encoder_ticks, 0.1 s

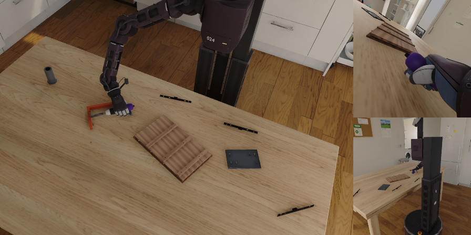R joints 35 61 -86 62 -1 43 63, 401 -305 -4, 6 37 -93, 68 67 31, 0, tips 31 54 86, 16 28 62, 4 27 61, -7 24 57, -19 27 49. Torso joints 726. Base. Camera 1189 255 1208, -58 -22 -79, -42 90 6
2445,2741,1070,2757,2036,2534,2764,0,31,54,86,16,28,62,4,27,61,-7,24,57,-19,27,49,726,0,0,2048

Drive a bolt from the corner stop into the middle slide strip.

2453,2754,1067,2774,2031,2530,2775,0,28,60,83,18,37,43,5,38,46,-8,37,47,-18,37,43,727,0,0,2048
